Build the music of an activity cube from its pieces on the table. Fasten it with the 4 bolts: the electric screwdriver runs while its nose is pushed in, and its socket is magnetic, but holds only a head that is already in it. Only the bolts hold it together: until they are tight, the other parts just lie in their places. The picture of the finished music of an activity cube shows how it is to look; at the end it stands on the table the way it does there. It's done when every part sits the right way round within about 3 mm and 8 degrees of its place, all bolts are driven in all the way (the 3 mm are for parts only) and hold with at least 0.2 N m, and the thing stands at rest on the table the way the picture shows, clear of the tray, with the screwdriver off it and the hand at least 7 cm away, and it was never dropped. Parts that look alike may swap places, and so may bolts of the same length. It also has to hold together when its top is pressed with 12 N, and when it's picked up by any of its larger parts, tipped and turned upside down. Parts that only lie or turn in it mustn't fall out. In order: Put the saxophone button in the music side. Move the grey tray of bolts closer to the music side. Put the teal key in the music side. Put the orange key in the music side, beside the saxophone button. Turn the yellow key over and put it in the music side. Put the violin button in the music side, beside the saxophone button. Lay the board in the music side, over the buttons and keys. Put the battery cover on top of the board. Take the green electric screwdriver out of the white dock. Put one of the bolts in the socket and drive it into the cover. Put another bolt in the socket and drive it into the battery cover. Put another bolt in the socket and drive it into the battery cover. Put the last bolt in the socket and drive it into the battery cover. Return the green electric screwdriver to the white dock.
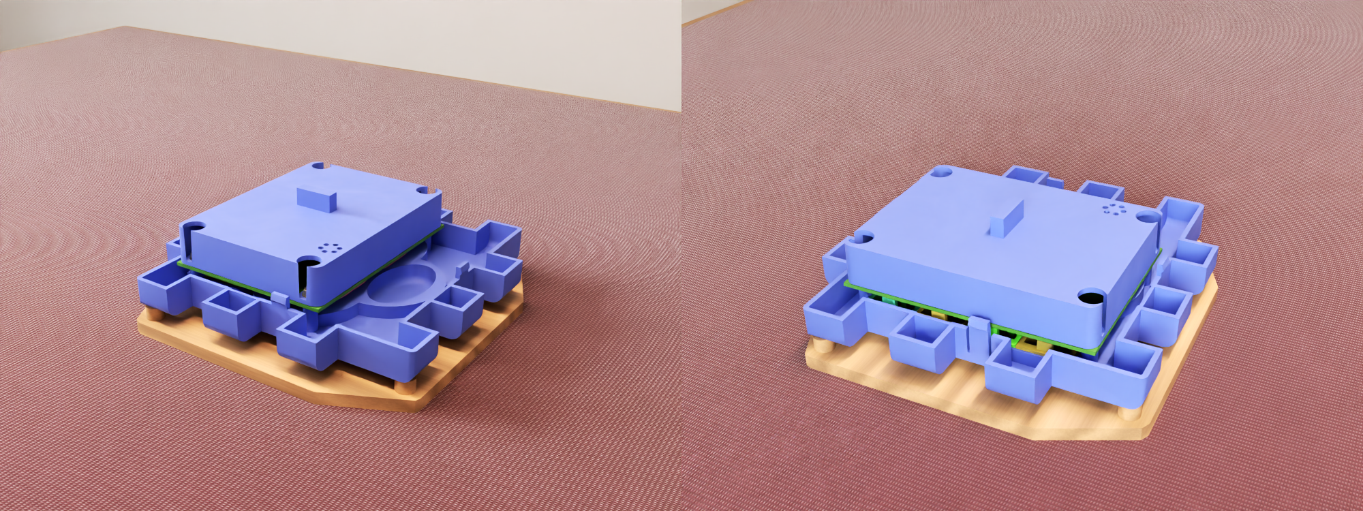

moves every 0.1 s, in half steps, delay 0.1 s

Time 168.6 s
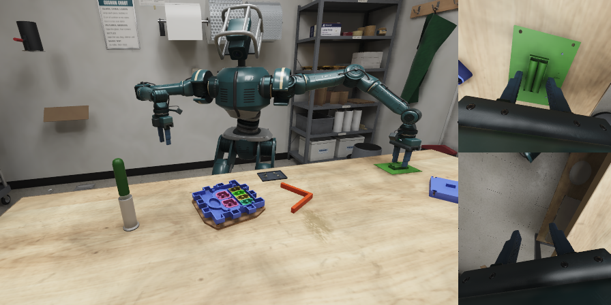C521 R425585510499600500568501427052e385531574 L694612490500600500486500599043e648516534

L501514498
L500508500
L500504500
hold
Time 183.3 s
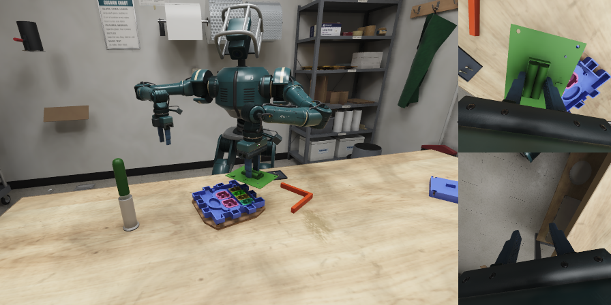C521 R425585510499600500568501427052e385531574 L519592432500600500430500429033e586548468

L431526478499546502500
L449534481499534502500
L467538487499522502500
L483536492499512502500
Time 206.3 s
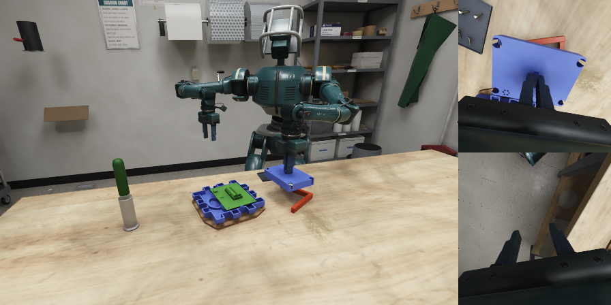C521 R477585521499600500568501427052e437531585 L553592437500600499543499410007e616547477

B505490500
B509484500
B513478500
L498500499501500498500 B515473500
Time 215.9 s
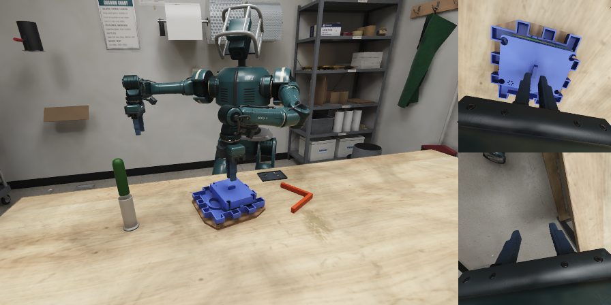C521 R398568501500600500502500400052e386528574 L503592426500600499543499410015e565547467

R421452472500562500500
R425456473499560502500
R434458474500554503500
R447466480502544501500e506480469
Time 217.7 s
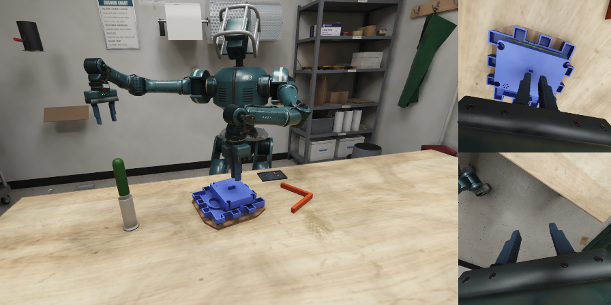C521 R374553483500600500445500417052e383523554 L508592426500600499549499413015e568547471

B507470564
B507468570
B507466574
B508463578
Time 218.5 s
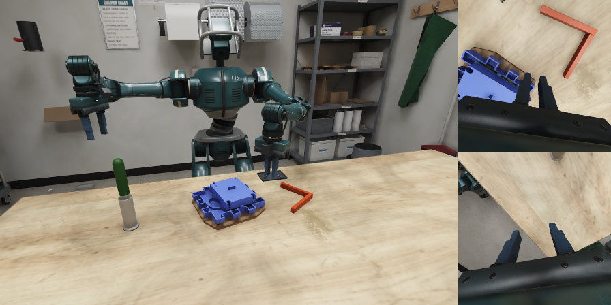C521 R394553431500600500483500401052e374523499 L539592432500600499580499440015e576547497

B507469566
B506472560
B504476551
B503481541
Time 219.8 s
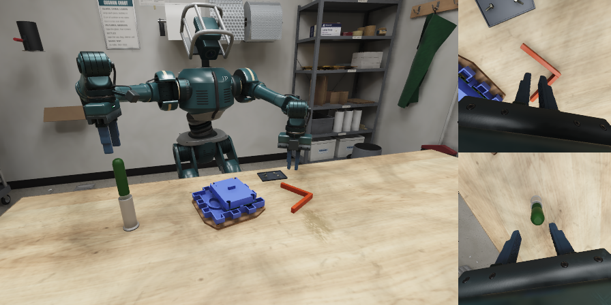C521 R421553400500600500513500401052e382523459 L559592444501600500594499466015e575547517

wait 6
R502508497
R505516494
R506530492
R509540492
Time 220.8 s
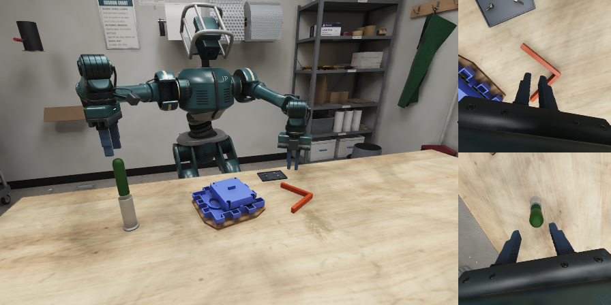C521 R421555399500600500513500401052e382523459 L559592444501600500594499466015e575547517

R509548495
R507550498
R503546500
R500540500
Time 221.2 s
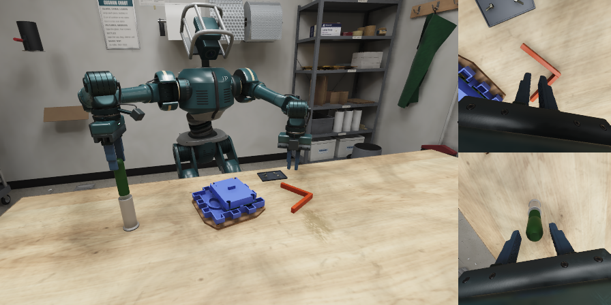C521 R423564398500600500513500401052e382526459 L559592444501600500594499466015e575547517

R500530500
R500518500
R500508500
hold
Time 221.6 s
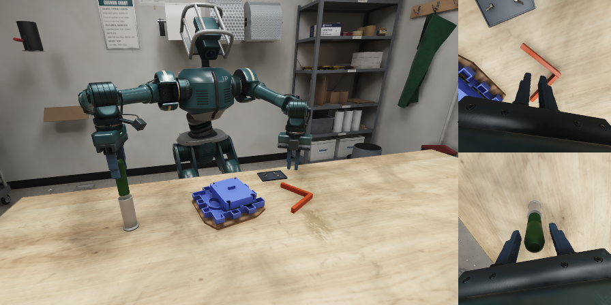C521 R423571398500600500513500401052e381528459 L559592444501600500594499466015e575547517

hold
R500500500500500500460
R500500500500500500460
R500500500500500500460
R500500500500500500460
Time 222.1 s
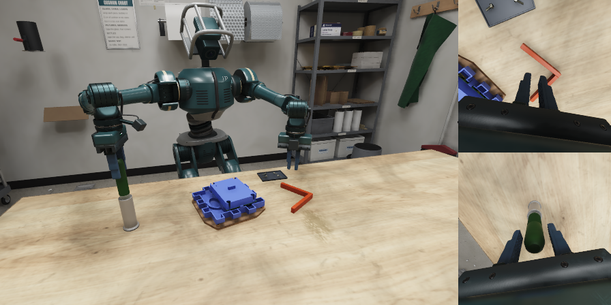C521 R423571398500600500513500401042e381528459 L559592444501600500594499466015e575547517

R500500500500500500467
hold
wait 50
R500496500 L498500503500502500500
R500490500 L494500511500506500500
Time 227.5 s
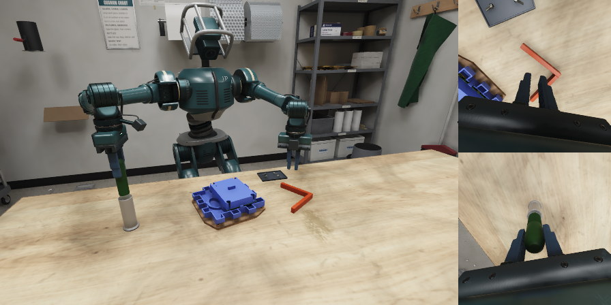C521 R423571398500600500513500401030e381528459 L559592444501600500594499466015e575547517

R500476500 L487500523500514500495
R501460498 L478500539500522500500
R503442500 L469502557500532500500
R502428501 L458502571500542500500
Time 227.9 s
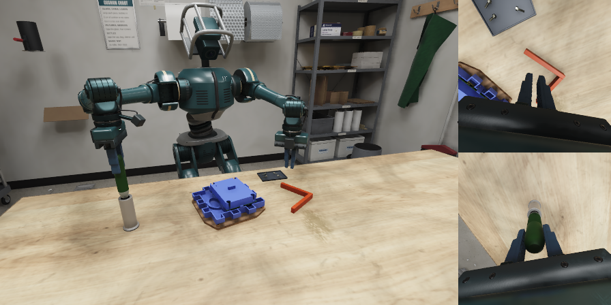C521 R423568398500600500513500401030e382527459 L557592447501600499591499459010e578548520

R502416501 L450502582502548501500
R499412502 L442502589503552500500e528510539
R500414503e516454495 L445510584501552498500e530494533
R508418503e518446496 L452520576502546501500
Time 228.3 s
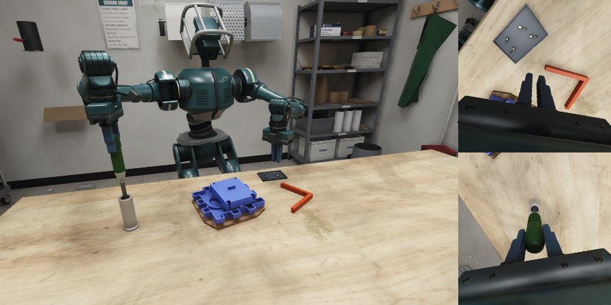C521 R423550398500600500513500401030e385522457 L546592465501600499571499430010e584552528

R518426509e518446499 L465532562502536501500
R533440516e517452501 L475544546502528501500
R548460527e514458501 L484554531502518501500
R564476534e514464501 L492554514500510500500
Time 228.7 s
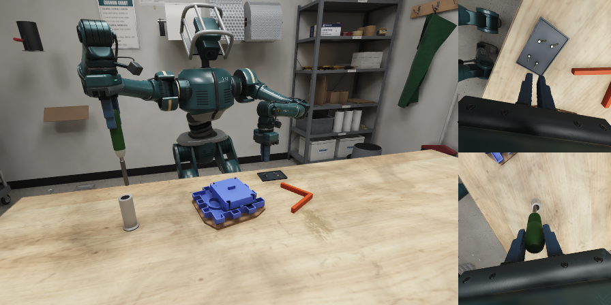C521 R427535400500600500513500401030e388511457 L538599478501600499549499413010e588554534

R578490540e517464501 L497548508
R588500543e524468498 L500534503
R592506545 L502518501
R592508548 L501506498
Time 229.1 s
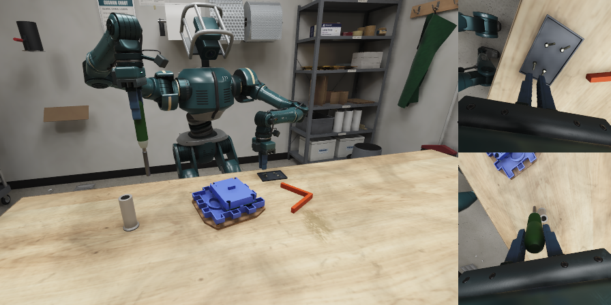C521 R442533408500600500513500401030e392504457 L537608480501600499545499411010e587558536

R592508548
R593508546
R593506546
R595504547e560482488
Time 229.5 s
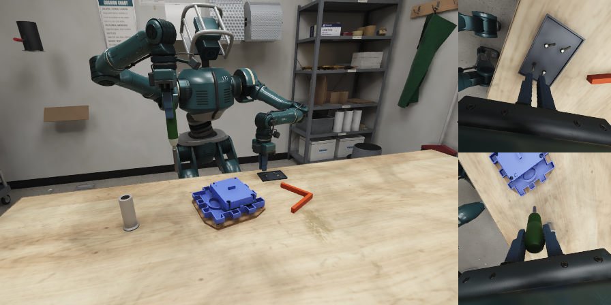C521 R462535417500600500512500401030e400502454 L537609480501600499545499411010e587558536

R595504547500500500500
R592506548
R592506548
R590506547
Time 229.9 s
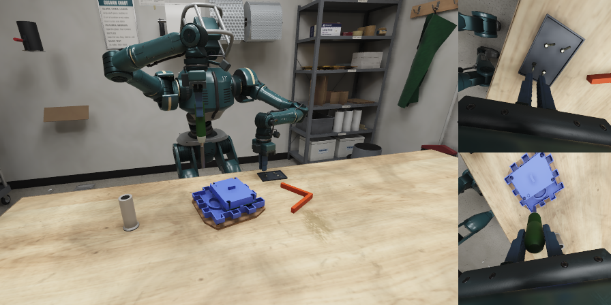C521 R482536427499600500512500401030e413499452 L537609480501600499545499411010e587558536

R589504548
R583504546
R570504541e561488509
R558506532
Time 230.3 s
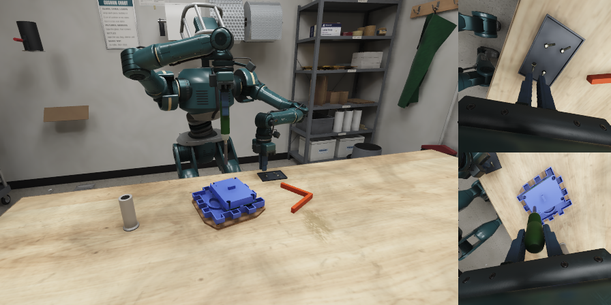C521 R500538437499600500512500401030e428498452 L537609480501600499545499411010e587558536

R543504523
R529500515
R515498509
hold
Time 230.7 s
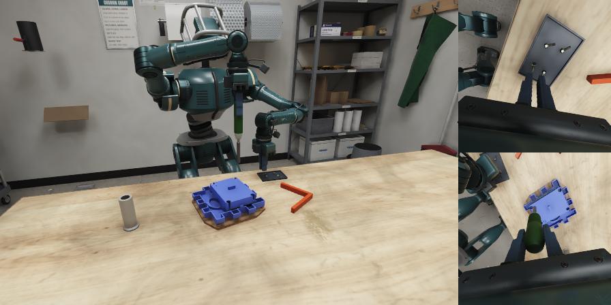C521 R510539443499600500512500401030e437497453 L537609480501600499545499411010e587558536

hold
hold
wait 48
L500502503
L499506504502498501500
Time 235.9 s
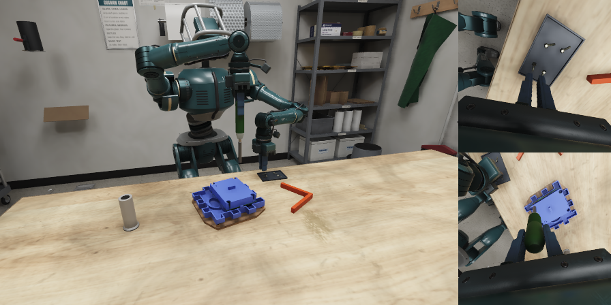C521 R511539443500600500512500401030e438497453 L537609480501600499545499411010e587558536

L501514506502496501500
L502522504500496500500
L502526504500496500500
L500526503500496500500
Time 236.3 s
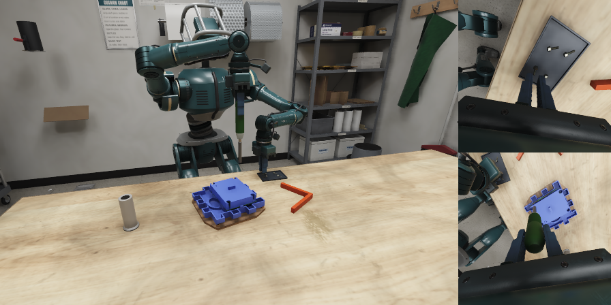C521 R511539443500600500512500401030e438497453 L538613481500600500547500412010e587559537

L500522503
L500516503
L500510500
L500508500
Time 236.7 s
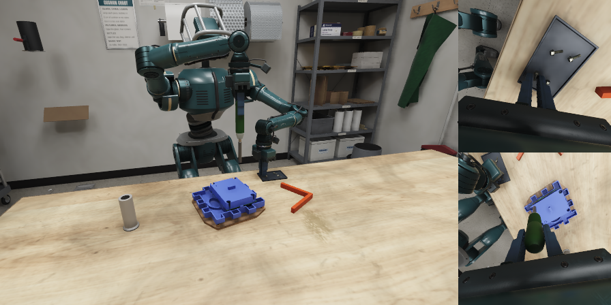C521 R511539443500600500512500401030e438497453 L538617481500600500548500412010e587561539

hold
R501500498 L500508500500500500490
hold
hold
hold
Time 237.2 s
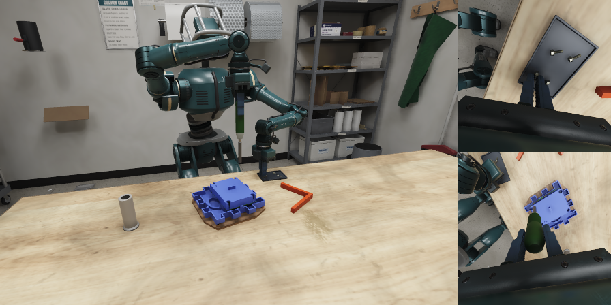C521 R511539443500600500512500401030e438497453 L538617481500600500548499412003e587561539

hold
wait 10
R502498501 L500506500
R504498505 L502498501
R510498513 L502486501
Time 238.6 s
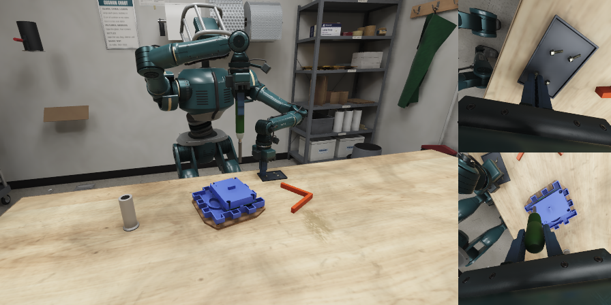C521 R511539443500600500512500401030e438497453 L538617481500600500548500412002e587561539

R519498522 L500464500500498500500e506480495
R526498532 L500446500499496502500
R529498538 L497440500499488504500
R530498540 L497442498498476509500
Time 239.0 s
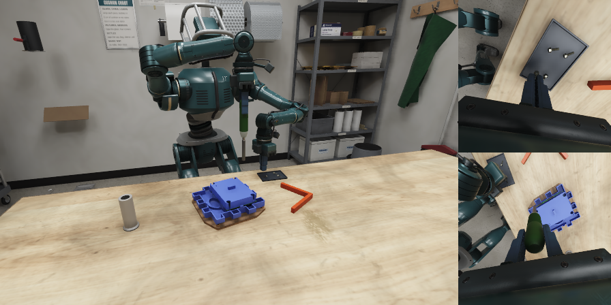C521 R515539448500600500512500401030e441496454 L538608481500600499550499414002e588558538

R528498539 L498452493497464513500
R524498534 L496464489497452518500
R516498522 L494480488497440523500
R509498514 L494490485498430526500
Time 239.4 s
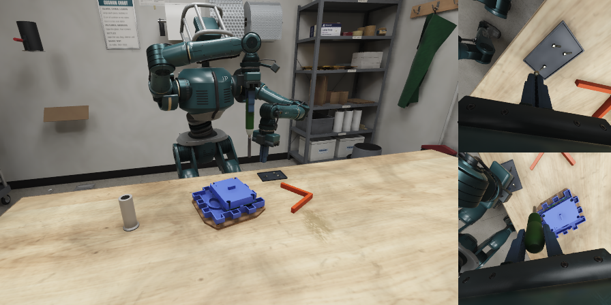C521 R520539455499600500513500401030e446495456 L537600480492600496569503428002e590556539

L494496485501428528500
L494496485502428530500
L495496484504428534500
L494496485508430536500
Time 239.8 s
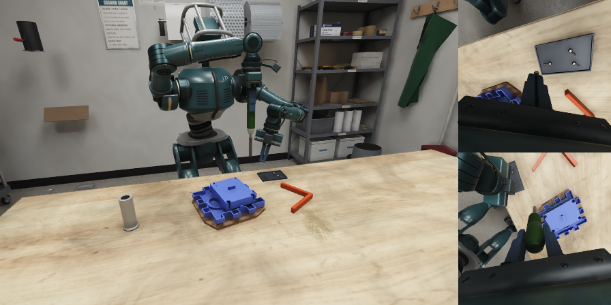C521 R522539457500600500512500401030e447495457 L536598476474595487595523478002e591561545

L494496485512430537500e502516530
L495496484515432537500
L495496484518434539500
L495496484518436542500
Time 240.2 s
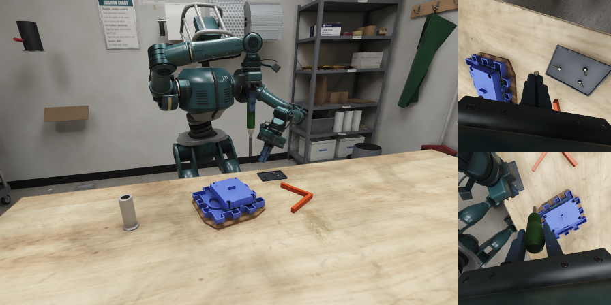C521 R521539457500600500512500401030e447495457 L535597473458588477583548528002e591565551

L495496484523438543500
L494494485526440545500
L494494485527442546500
L497494485529444548500
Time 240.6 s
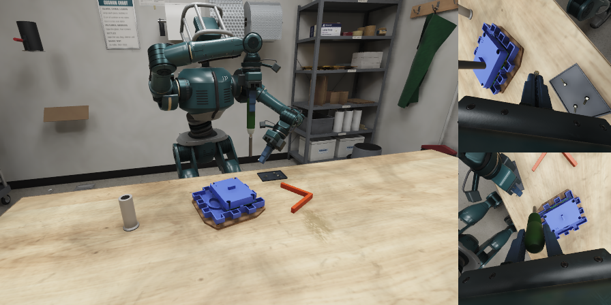C521 R521539457500600500512500401030e447495457 L534596470443576469543560568002e589569556

L497492488531448549500
L495492486535450550500
L495492486538452552500
L495492486537456551500
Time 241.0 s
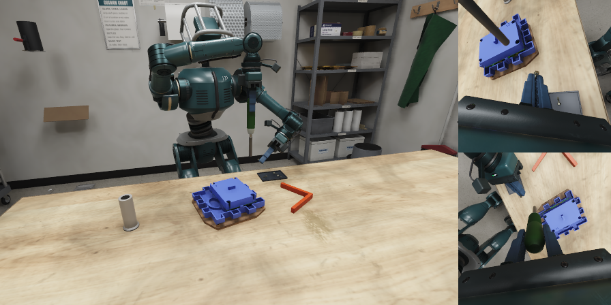C521 R522539457500600500512500401030e447495457 L533595467432562462492546588002e587574560

L494492485535460550500
L489492484533466546500
L486492482528474539500e490510497
L480492480521480529500
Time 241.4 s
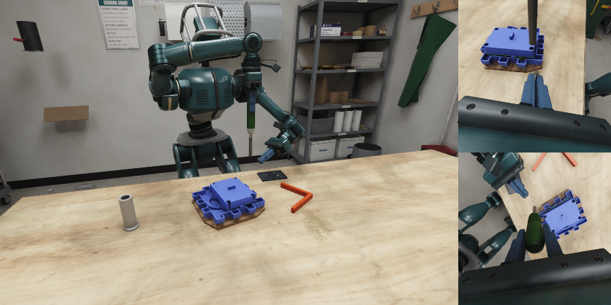C521 R521539457500600500512500401030e447495457 L531593464424547455456514589002e584578562

L474494478514486518500
L470494480507492510500
L472494481
L477496485
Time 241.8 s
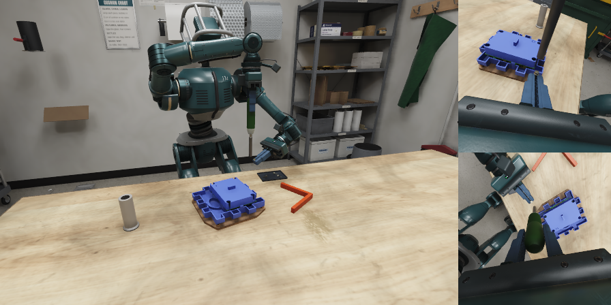C521 R521539457500600500512500401030e447495457 L526592460422541453448500585002e582580559

L482500491
L491500496
L497500498
hold
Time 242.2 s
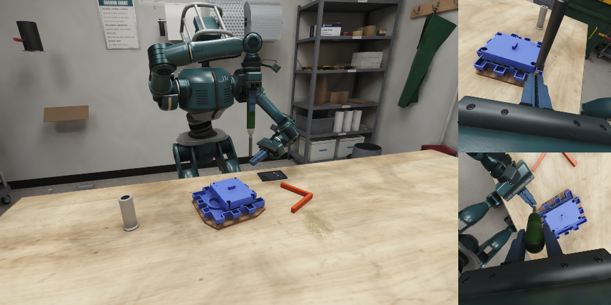C521 R521539457500600500512500401030e447495457 L522591457422541452448500585002e580580556

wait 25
L497492500503500500500
L496484499
L496484499503500500500
L497488500
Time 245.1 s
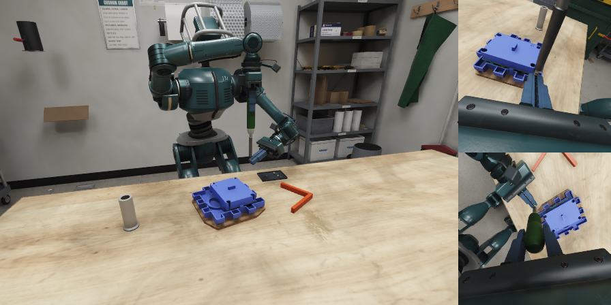C521 R522539457500600500512500401030e447495457 L522590457422542453448499585002e581580555

L499490502502500501500
L499492502
L500494503
L503496502
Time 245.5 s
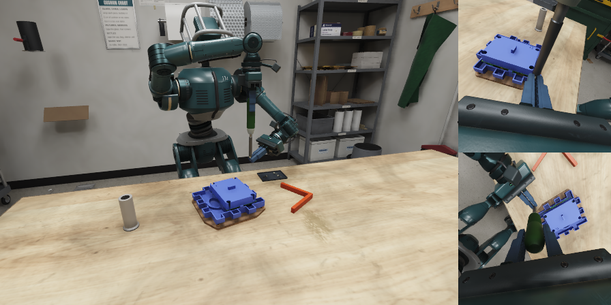C521 R521539457500600500512500401030e447495457 L521588457422542453448498585002e581579555

L506496502
L503498502499500502500
L502498501494500508500
L498498499488500519500
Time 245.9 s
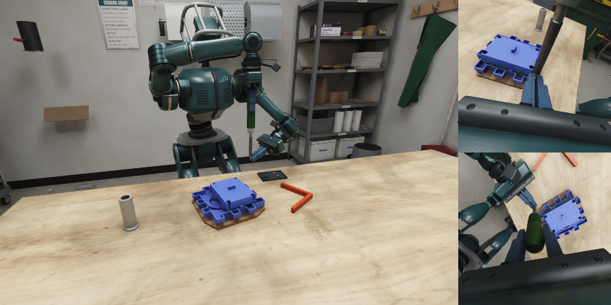C521 R522538457500600501512501401030e447495457 L522588458422542453448498585002e581579555

L497498498486500525500
L497498498486500522500
L497498498489500517500
R500500500499502502500 L496498499492500514500
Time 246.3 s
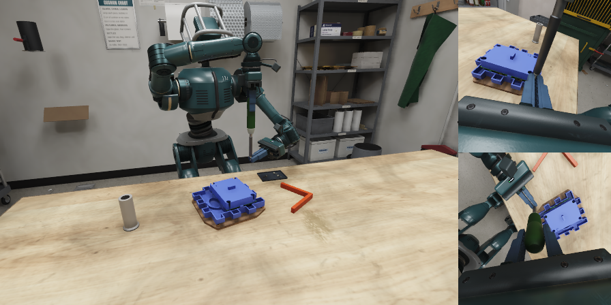C521 R522539457500600501512501401030e447495457 L522588457417526450448498585002e577584559

R500500500499524502500 L497498498
R500500500500552500500 L498498499498500503500
R500500500500576500500
R500500500500592500500 L499496502
